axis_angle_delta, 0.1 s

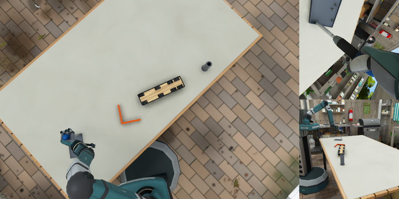R 511 385 181, 96 9 -27, -16 95 -26, 0, tips 36 63 103, 20 35 71, 5 36 70. Base. Camera 432 -86 1386, 11 -3 -99, -22 -98 1

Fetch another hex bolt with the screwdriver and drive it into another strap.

position: -0.6 0.9 0.4; rotation: -0.87 0.19 0.45 4.5; thumb: -0.2 0.3 -0.1; index: 0.1 1.0 -1.3; middle: 0.1 0.9 -1.6
base: 0.0 0.0 0.0
